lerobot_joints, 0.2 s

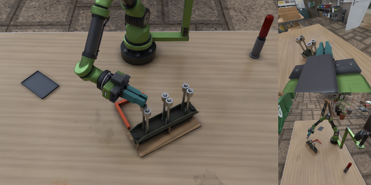R joints 24 28 0 110 -64 -97 66, 463 23 228, 46 87 -16, 89 -45 11, 8. Camera 1025 34 956, -63 -2 -78, -1 100 -2
{"j1.pos": 24.4, "j2.pos": 28.4, "j3.pos": -0.5, "j4.pos": 109.8, "j5.pos": -63.9, "j6.pos": -97.5, "j7.pos": 65.7, "grip.pos": 9}

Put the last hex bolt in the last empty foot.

{"j1.pos": 24.5, "j2.pos": 28.7, "j3.pos": -0.5, "j4.pos": 109.5, "j5.pos": -63.9, "j6.pos": -97.5, "j7.pos": 65.8, "grip.pos": 0}
